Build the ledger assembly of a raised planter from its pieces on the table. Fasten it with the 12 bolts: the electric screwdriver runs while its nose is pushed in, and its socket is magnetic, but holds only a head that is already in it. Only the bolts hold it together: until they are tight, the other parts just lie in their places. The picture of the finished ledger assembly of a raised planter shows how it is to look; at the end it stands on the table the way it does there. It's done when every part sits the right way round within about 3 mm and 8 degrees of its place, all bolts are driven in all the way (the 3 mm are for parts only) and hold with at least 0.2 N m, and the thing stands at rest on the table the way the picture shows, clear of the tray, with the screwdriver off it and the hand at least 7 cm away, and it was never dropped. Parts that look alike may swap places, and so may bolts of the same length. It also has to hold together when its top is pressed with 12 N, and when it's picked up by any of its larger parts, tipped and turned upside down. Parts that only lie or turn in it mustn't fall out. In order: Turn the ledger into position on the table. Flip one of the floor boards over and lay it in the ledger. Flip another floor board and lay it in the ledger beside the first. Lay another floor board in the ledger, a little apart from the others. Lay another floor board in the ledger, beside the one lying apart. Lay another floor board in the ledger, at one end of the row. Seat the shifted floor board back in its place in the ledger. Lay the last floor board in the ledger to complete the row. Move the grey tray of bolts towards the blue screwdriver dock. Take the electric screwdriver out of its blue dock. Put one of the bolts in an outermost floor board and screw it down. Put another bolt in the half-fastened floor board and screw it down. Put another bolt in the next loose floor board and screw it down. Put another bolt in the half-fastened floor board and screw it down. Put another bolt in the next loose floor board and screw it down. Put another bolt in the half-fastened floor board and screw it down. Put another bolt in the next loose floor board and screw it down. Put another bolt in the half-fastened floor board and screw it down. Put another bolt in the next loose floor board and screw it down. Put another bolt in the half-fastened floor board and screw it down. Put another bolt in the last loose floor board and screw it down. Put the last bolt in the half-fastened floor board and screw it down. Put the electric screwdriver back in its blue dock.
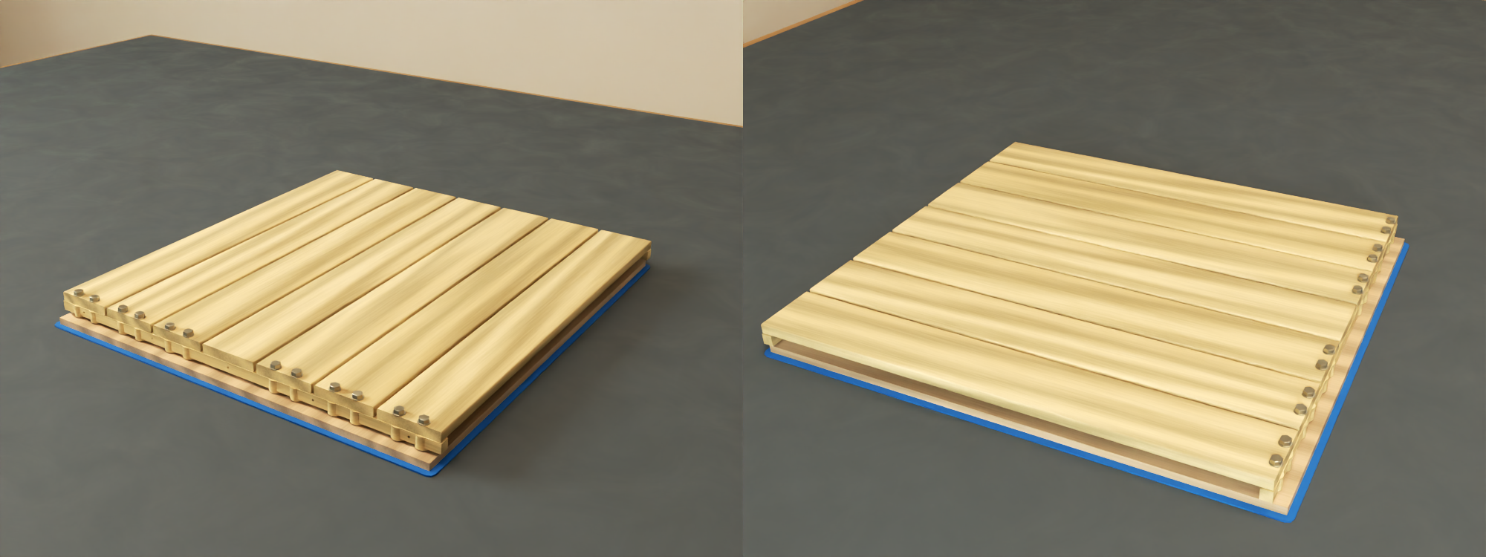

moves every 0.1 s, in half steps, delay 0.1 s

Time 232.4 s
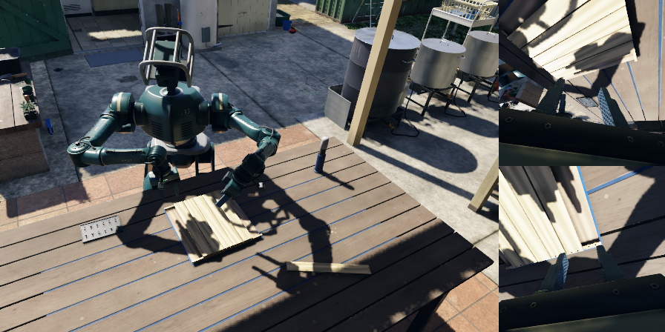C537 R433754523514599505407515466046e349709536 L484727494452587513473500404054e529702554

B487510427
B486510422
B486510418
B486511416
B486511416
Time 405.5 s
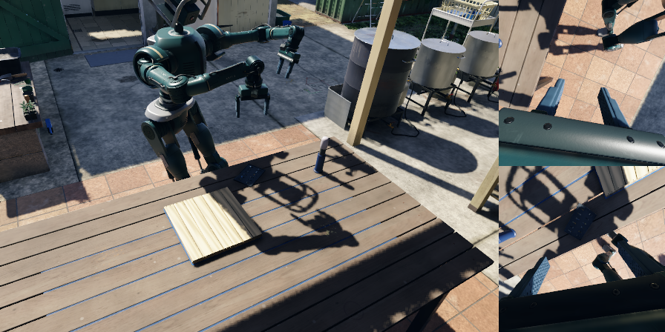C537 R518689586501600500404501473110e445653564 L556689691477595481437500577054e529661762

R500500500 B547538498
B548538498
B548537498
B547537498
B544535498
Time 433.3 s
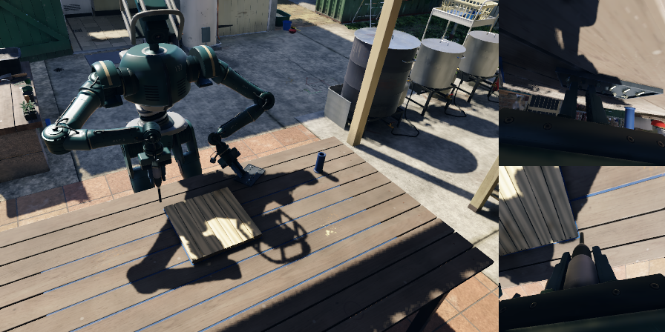C537 R427729518501600499412500452034e353675504 L509771585565565461551500586014e530699640

hold
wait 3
L500504500
L500506500
L500506500
L498504499
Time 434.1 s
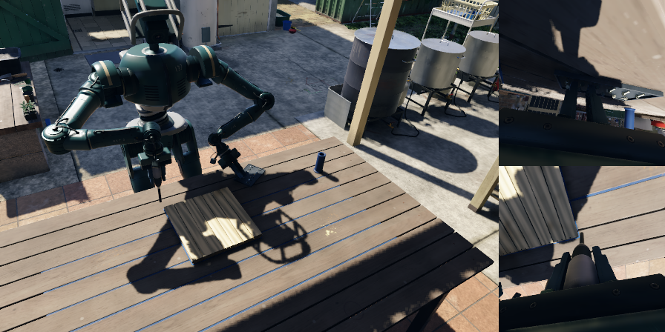C537 R427729518501600499412500452034e353675504 L510772585565565461551500586014e530700640

L500500500
hold
hold
L500500500
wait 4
L499500502500500500486
hold
hold
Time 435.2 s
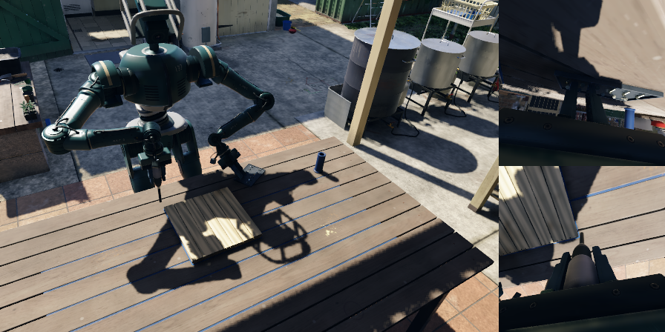C537 R427729518501600499412500452034e353675504 L509772585565565461551500586014e530700640

hold
hold
hold
hold
hold
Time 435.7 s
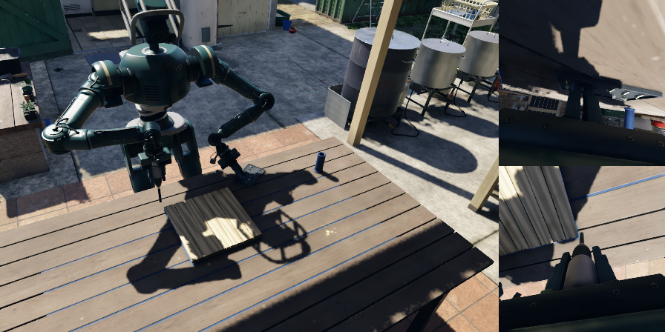C537 R427729518501600499412500452034e353675504 L509772585565565461551500586006e530700640

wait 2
L500498500
L500496500
L500490500
L501478498
L501466496499498502500
L505458485492492506500
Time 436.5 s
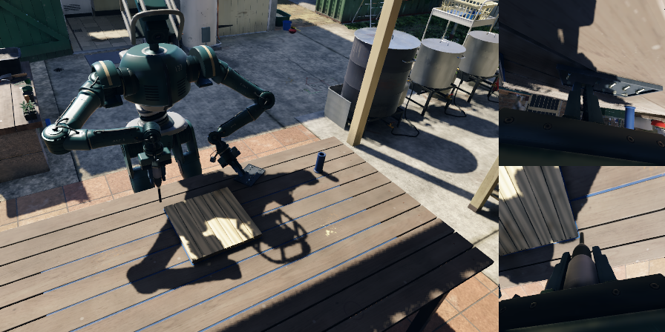C537 R427729518501600499412500452034e353675504 L509767585565565461550501586006e531698641

L505456473485486514500
L505456454475476523500
L504462440465466531500
L505472430457456537500
L503480426453452542500
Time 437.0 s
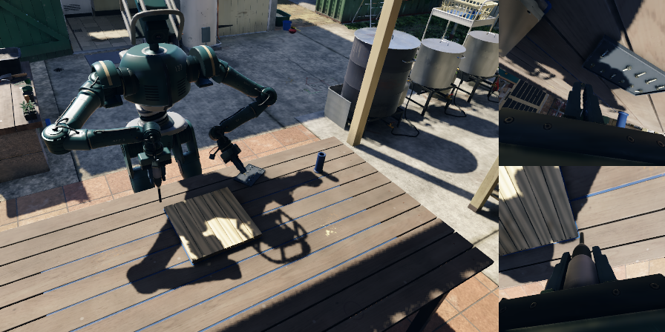C537 R427729518501600499412500452034e353675504 L511757572560569460524532592006e532696640

L499486431452448546500
L494490439454446547500e492512485
L489492448457446547500
L486496456457446547500
L482500466459444547500
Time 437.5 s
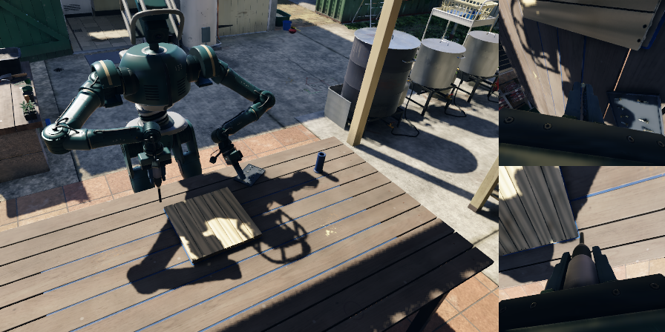C537 R427729518501600499412500452034e353675504 L509755558551575458469562572006e530699637

L478502473461442548500
L475506481464442548500
L471510488465442549500
L467514498468440549500
L462516507469440548500e474534517
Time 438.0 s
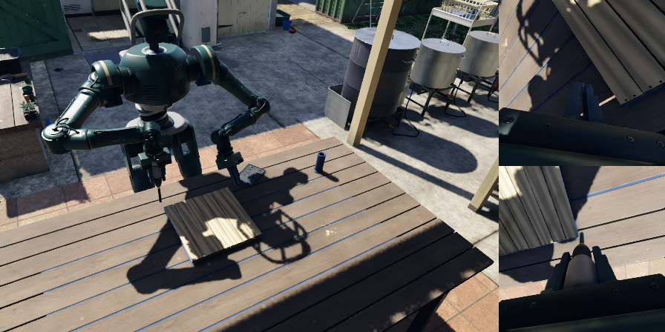C537 R427729518501600499412500452034e353675504 L503756552539581455417552521006e524707638

L456520514472438547500
L455522519474438549500
L458522524479446543500
L462520525481454537500
L472516520488466526500
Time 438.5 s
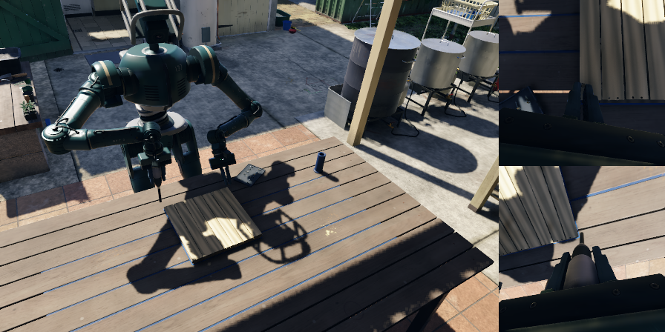C537 R427729518501600499412500452034e353675504 L491762558528585454408509461006e515718647

L481510513491476516500
L490504505496488507500
hold
L500500500
L500500500500500500500
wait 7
L500500500499500502500
L502506501497500503500
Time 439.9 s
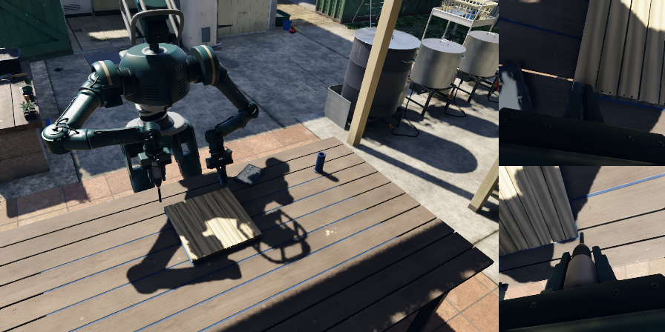C537 R427729518501600499412500452034e353675504 L489763559526585454413500451006e512720649

L502510504496500507500
L500512506495498509500
L499512504496498507500
hold
L500502500499500502500
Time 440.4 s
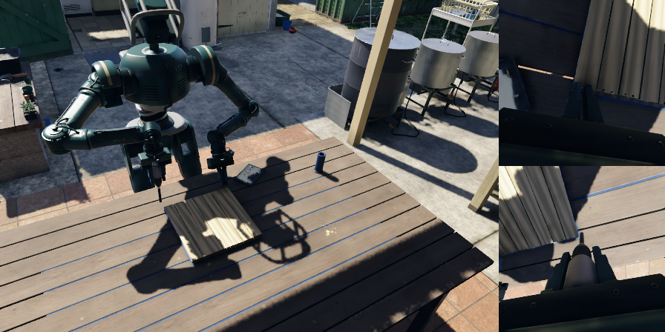C537 R427729518501600499412500452034e353675504 L489766560522585452413494450006e513719653

hold
hold
hold
L500502500
L500506500
L500508500
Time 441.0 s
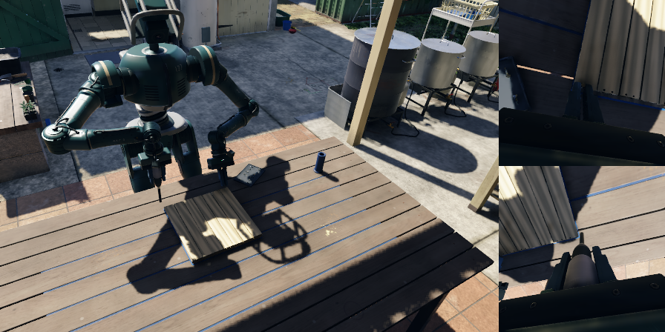C537 R427729518501600499412500452034e353675504 L489766560521585451414493450006e513719653

L500508500
L500506500
L500506500
hold
L502502501
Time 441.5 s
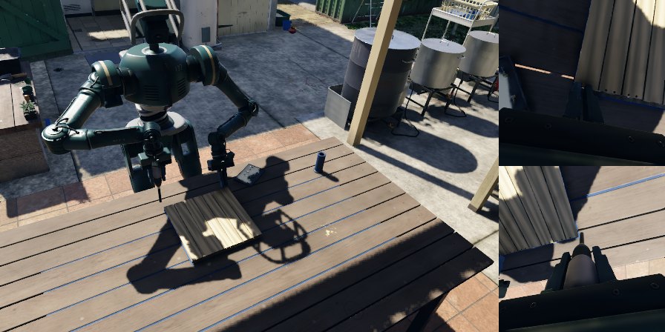C537 R427729518501600499412500452034e353675504 L489768560521585451414493450006e512720653

hold
L500500500
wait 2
L500502500
L498502499
L498502499
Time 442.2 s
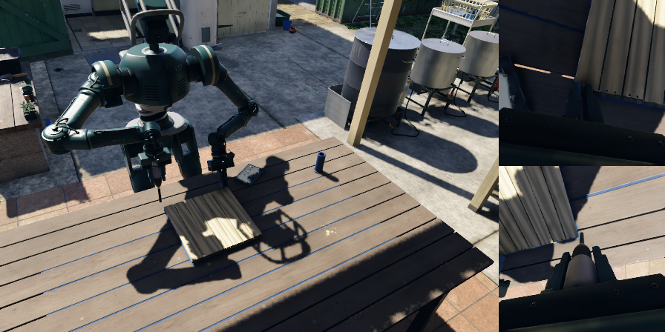C537 R427729518501600499412500452034e353675504 L489769560521585451414493450006e512720653

hold
hold
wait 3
L500500500500500500514
L500500500500500500505
hold
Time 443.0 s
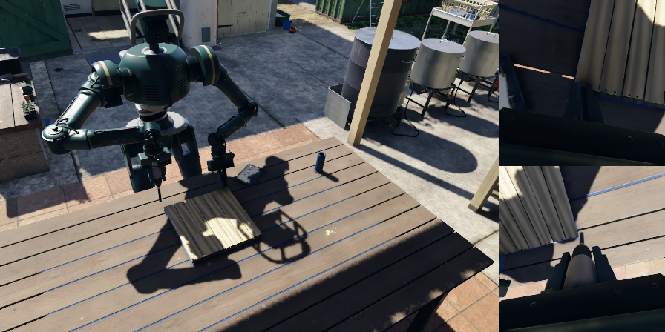C537 R427729518501600499412500452034e353675504 L489769560521585451414493450008e512720653

hold
hold
L500498500
L499496502
L499492504
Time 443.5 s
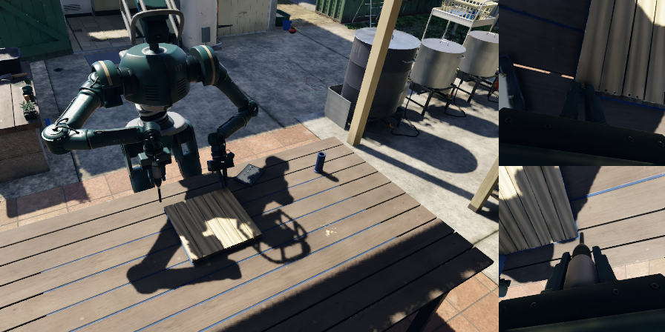C537 R427729518501600499412500452034e353675504 L489768560521585451414493450011e512720653

L498486509e510492501
L495474512500502500500
L493462515501504498500
L501458511506512490500
L510456504509522481505
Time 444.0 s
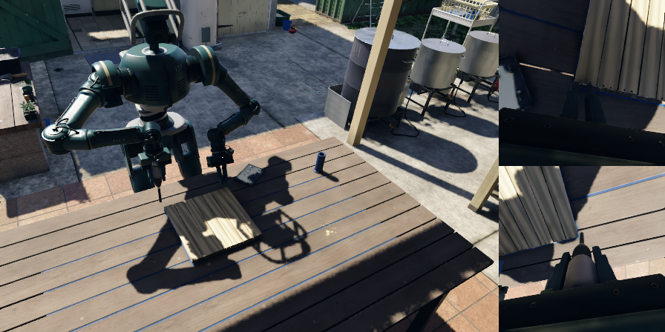C537 R427729518500600499412500452034e353675504 L488763562521585451413494451011e514718654

R509498505 L524464494512534471500
R518496513 L535474488516544461500
R537494524 L543482484522554453500
R553494533 L544488486526556451500
R570494545 L543492490528558450500
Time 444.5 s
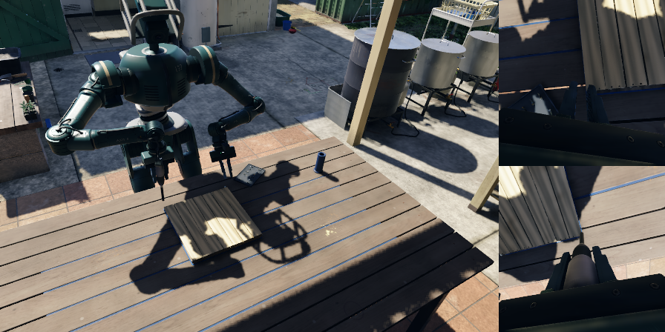C537 R431728520501600499412500452034e357676503 L494755561530583453405525483016e521712648

R580496551500498500500 L540496497530558450500
R589498556 L534500506533558449500
R589500553e603502515 L529502515534556452504
R590504555 L526506522536556452500
R589510556 L522508530539554452503e517472493
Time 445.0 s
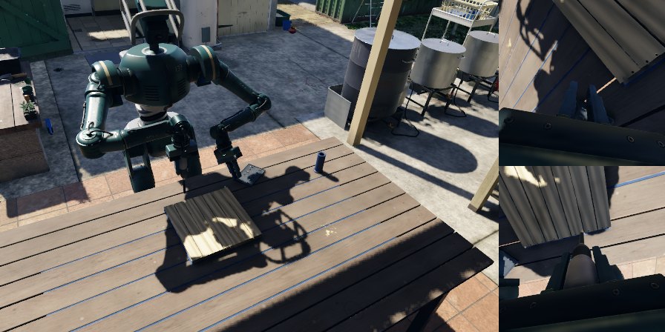C537 R452728533500600499413500451034e382678504 L504754561543579457431560540016e527705643

R589514556 L518512537541552453500
R587514555 L513514543542552455504
R586518556 L508518555547552456500
R586520556500498497500 L506522561548550457500
R579522550 L502526568548548457500
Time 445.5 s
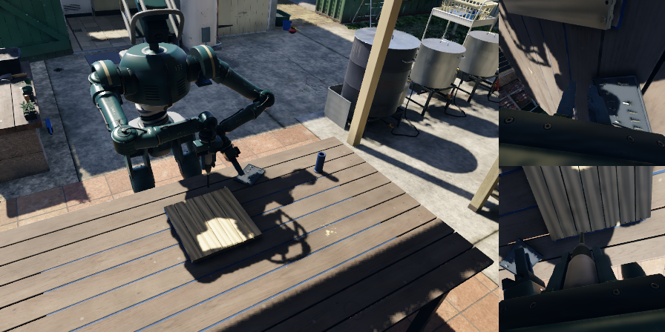C537 R475731547500600499413500451034e407680515 L508757571556573462487553584020e530700643

R568520541 L498528572550546458500
R550516530 L495526573546542463500
R533510520 L495522564540534469500e500502500
R516504509500498500500e517494514 L494518550531524477500
R506500502 L494512532519516485500
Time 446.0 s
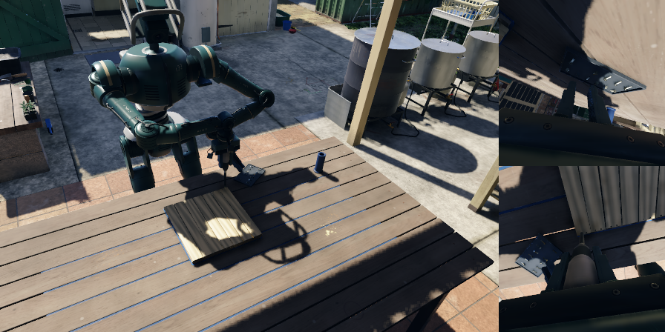C537 R490736557501600499413500450034e421682527 L508764589567567466535512593020e530699645

L496508520509508492500
L498504509505502497500
hold
hold
hold
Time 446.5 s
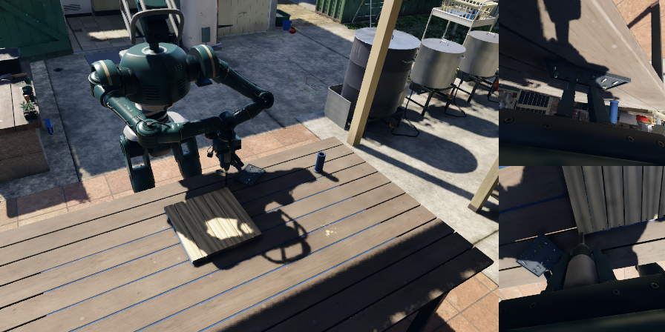C537 R491737558501600499414500450034e422681527 L507766594569565468542500591020e529700644

hold
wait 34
R499502502 L504502498500502500500
R496506505 L507506495500502500495
R493510508500502500500 L514510491499504502500
R492512506 L519512487499504502500
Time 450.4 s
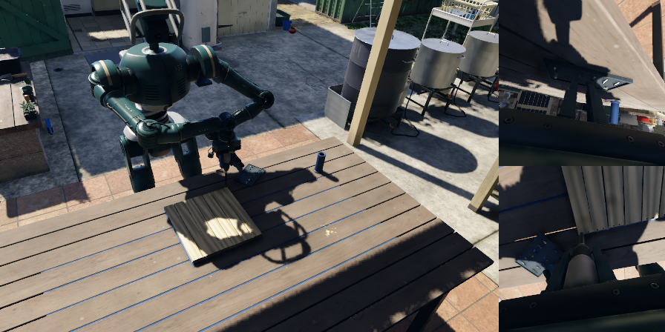C537 R490738558501600499413500450034e421682527 L508767592568565467544500590015e530700644

R493510505 L522514487500504500500
R499508502 L519516487500504500500
L511514491
R500500500 L507510495500502500503
hold
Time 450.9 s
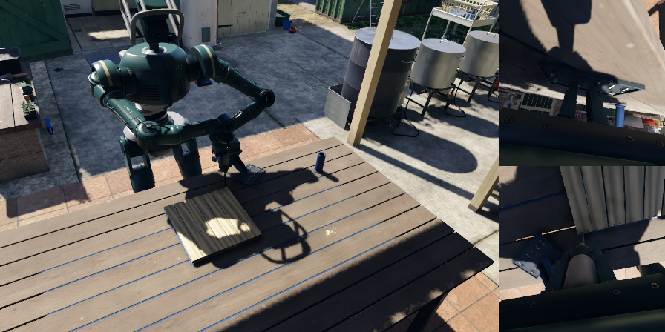C537 R490740559500600499413500451034e421683528 L512770590567565465546500589016e530698645

L500502500500500500496
hold
hold
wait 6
R500500500
R502504501
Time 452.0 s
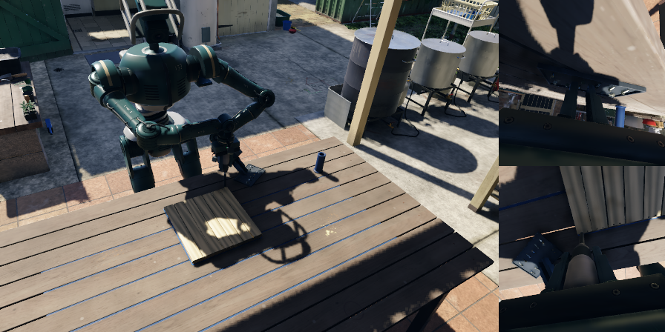C537 R490740559501600499413500451034e421683527 L512771590567565465546500589014e530698645

R502510501
R500512500
R498512499
L500500500
hold
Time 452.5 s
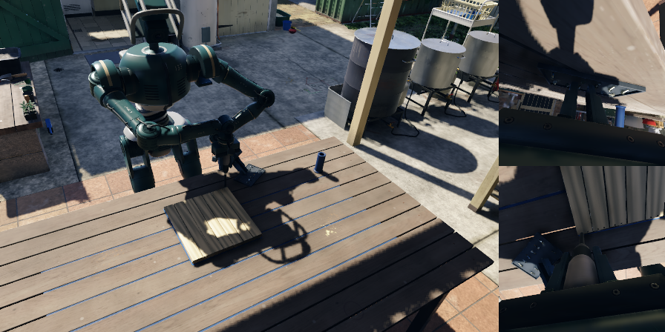C537 R490741559501600500413501450034e421684528 L512771590567565465546500589014e530698645

hold
hold
Re496520505
R500510500 L500502500
L502504501
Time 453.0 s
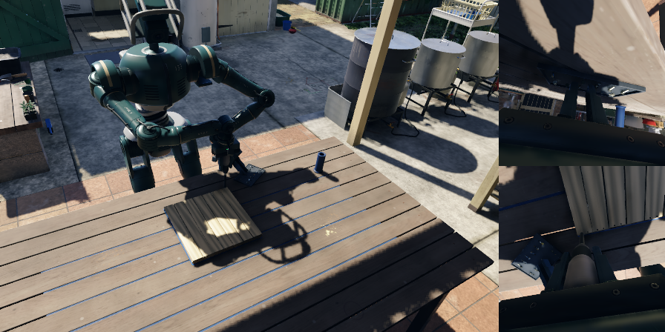C537 R490742559501600499413500451034e421686528 L512771590567565465546500589014e530699645

L502504501
L500506500
R499510502
L500506500
L501506498
